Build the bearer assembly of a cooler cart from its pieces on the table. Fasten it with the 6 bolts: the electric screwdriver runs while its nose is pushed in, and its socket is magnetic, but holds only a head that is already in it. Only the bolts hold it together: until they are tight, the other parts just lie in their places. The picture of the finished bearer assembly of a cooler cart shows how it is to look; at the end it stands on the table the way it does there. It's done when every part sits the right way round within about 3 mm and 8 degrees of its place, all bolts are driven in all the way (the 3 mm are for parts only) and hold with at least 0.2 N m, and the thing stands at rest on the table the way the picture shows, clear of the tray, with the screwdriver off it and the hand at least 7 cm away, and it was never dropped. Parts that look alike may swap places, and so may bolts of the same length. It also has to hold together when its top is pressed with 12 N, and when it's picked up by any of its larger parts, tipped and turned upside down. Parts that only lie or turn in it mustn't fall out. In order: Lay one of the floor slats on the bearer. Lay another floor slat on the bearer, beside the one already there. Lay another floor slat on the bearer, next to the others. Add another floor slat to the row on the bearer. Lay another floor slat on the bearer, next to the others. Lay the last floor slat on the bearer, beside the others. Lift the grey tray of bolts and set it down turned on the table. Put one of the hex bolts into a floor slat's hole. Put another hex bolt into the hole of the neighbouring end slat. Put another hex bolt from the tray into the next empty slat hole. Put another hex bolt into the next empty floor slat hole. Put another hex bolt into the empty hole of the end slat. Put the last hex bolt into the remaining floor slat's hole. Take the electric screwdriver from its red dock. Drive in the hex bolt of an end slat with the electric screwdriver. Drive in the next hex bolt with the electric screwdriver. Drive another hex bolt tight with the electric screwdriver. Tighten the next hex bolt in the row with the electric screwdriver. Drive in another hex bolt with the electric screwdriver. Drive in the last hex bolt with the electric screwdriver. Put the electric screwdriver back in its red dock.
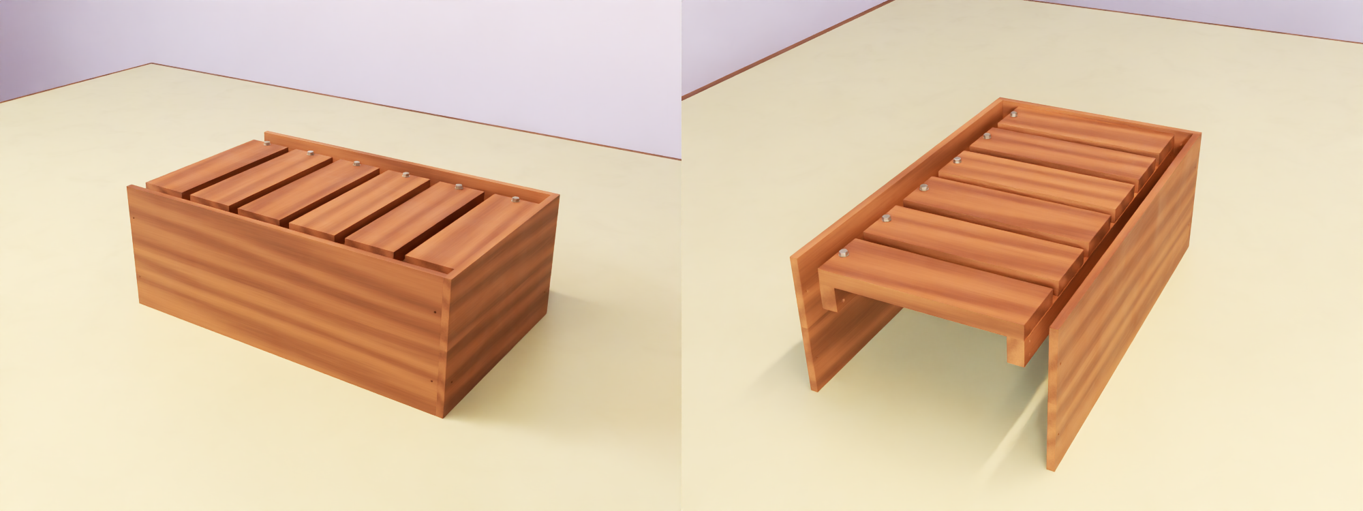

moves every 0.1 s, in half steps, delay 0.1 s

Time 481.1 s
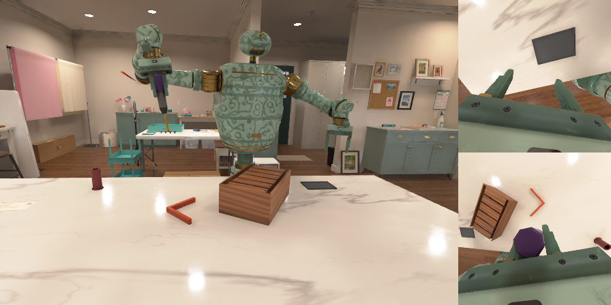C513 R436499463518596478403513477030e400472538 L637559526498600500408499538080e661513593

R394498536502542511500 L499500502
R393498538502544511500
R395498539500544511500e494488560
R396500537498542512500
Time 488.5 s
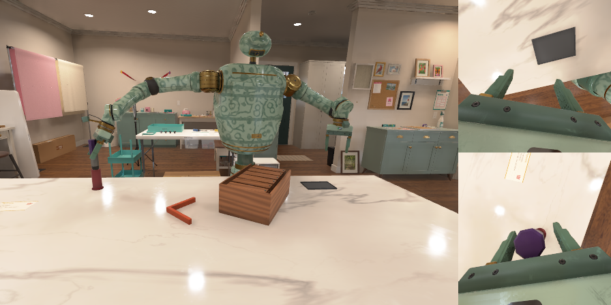C513 R352566492460587472442500581070e398485567 L637560526498600500408499538080e661513593

R515488512
R526478521
R537472527
R543468534
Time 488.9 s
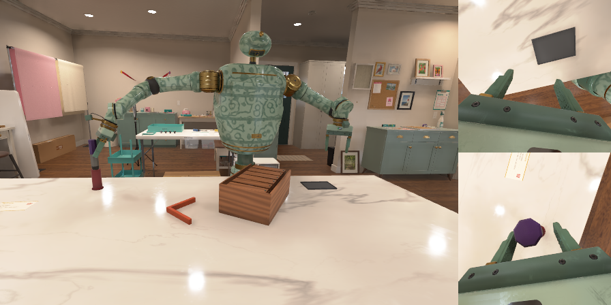C513 R356563495460587472442500581070e399483574 L637560526498600500408499538080e661513593

R545466533e512488552
R545468533
R540470529
R530478522
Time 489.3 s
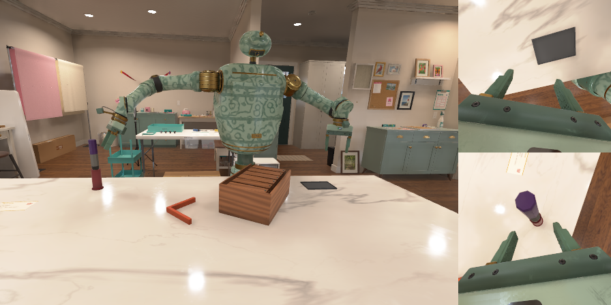C513 R366555503460587471442500581070e402480584 L637560526498600500408499538080e661513593

R521486517
R510494508
hold
R500500500
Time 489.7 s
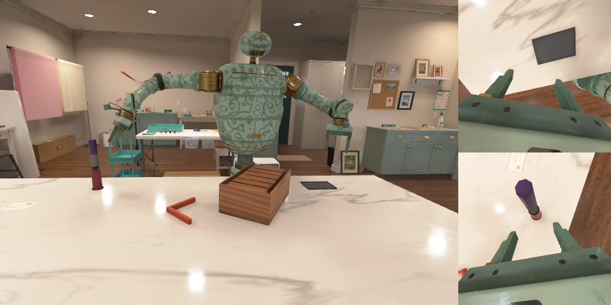C513 R369553505460587471441500581070e403478587 L637560526498600500408499538080e661513593

hold
hold
hold
hold
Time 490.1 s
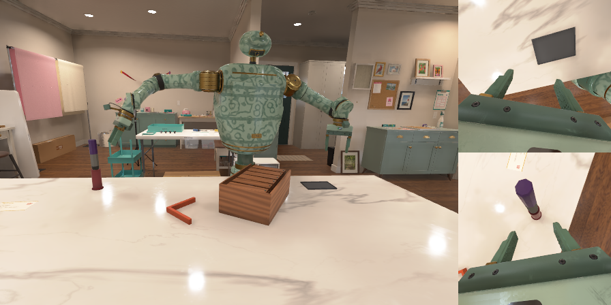C513 R369553505460587472442500581070e403478587 L637560526498600500408499538080e661513593

hold
hold
hold
hold
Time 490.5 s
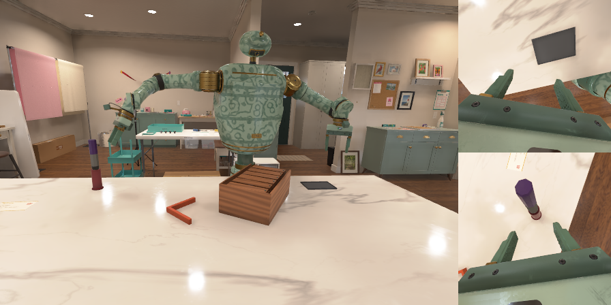C513 R369553505460587472442500581070e403478587 L637560526498600500408499538080e661513593

done
